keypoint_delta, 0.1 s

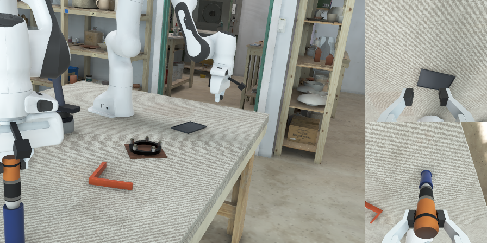R -311 330 698, 1 100 0, -81 1 -59, 32. L 197 375 1647, 0 100 0, -36 0 -93, 40. Camera 528, 3 29 96, 100 -9 0

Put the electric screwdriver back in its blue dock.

R500502501475500481524499517
